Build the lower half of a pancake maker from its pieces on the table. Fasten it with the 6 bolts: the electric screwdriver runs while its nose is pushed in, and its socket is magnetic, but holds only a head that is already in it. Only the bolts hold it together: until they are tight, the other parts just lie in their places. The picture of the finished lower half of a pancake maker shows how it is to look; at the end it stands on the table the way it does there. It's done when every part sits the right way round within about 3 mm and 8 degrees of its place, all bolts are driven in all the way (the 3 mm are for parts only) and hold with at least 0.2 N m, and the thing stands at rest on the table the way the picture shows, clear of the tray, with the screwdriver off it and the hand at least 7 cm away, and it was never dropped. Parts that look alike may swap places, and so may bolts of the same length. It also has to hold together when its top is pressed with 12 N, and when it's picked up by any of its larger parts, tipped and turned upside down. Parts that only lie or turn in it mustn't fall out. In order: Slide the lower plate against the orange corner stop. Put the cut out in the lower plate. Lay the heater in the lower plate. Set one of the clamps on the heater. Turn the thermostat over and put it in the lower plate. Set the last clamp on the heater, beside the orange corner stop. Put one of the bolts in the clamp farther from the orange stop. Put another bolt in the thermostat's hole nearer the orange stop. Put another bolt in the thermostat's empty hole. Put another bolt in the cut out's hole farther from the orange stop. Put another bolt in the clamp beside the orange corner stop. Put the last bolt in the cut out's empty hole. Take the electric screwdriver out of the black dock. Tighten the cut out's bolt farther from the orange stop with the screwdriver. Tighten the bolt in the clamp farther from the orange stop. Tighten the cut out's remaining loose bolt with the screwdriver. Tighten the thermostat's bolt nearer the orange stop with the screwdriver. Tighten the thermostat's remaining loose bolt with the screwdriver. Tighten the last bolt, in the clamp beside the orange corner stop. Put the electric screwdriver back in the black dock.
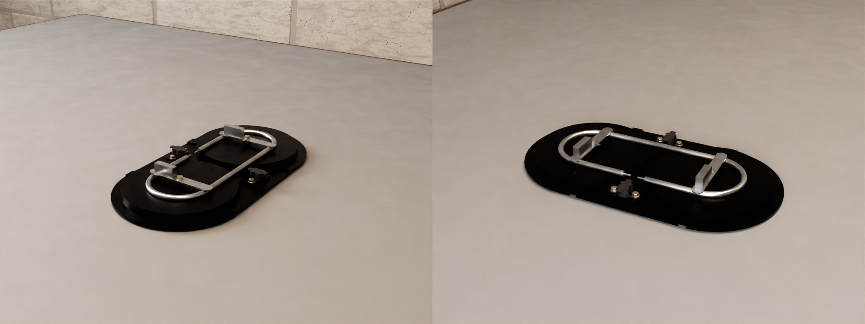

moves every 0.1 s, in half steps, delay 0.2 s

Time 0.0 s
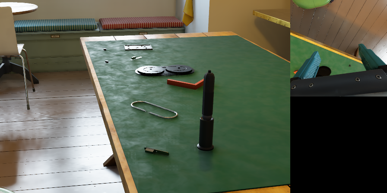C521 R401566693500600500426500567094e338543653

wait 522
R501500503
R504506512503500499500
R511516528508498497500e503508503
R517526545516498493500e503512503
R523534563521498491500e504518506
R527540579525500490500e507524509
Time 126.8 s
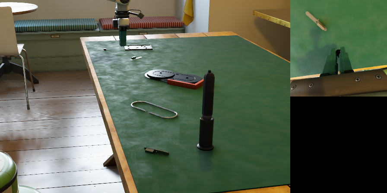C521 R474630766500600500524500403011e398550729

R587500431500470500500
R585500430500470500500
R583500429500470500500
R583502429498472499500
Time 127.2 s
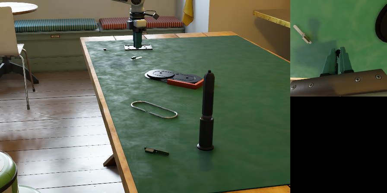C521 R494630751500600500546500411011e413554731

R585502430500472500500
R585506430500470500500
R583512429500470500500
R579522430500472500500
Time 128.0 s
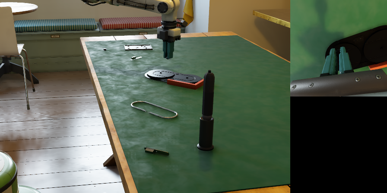C521 R528636723500600500578500437011e444563727

R536518467501486498500
R521512480501492498500
R510504491
hold
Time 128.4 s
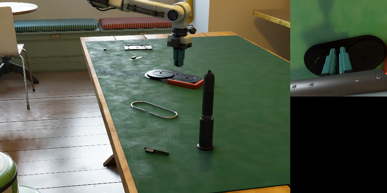C521 R536641716500600500584500446011e452566724

hold
hold
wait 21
R498504499
R500512500
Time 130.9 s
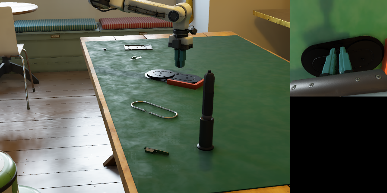C521 R537641715500600500584500446011e453567723

R500520500
R500526500
R499526502
R501520503
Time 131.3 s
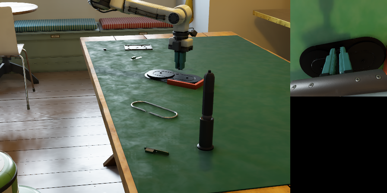C521 R537645715500600500584500446011e453568722

R502512501
R500508500
R500506500
hold
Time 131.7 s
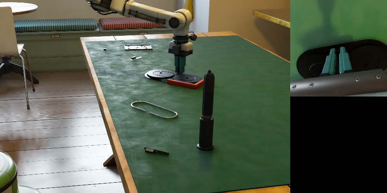C521 R537648715500600500584500446011e454570721

hold
hold
hold
R500502500500500500515
R500502500500500500507
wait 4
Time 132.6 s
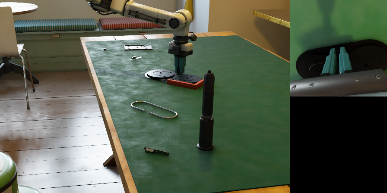C521 R537648715500600500584500446013e454570721

hold
hold
hold
hold
